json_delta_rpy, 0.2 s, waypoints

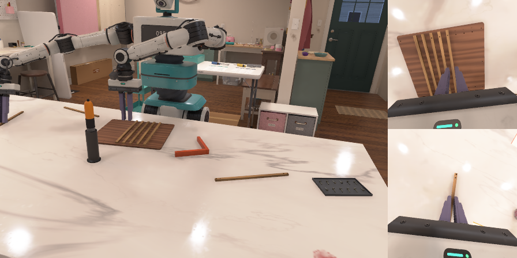R 521 -618 17, 33 11 -94, 31 -95 0, 8. L 407 -48 74, 0 1 -100, 16 -99 -1, 17. Base. Camera 1454 561 495, -89 -26 -37, -30 95 4

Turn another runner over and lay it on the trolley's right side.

{"right": {"position": {"x": -0.5, "y": 0.5, "z": 12.0}, "grip": 0.00}, "left": {"position": {"x": 2.1, "y": 2.3, "z": 8.8}, "rotation": {"roll": -4.0, "pitch": 0.8, "yaw": 1.0}, "grip": 0.20}}
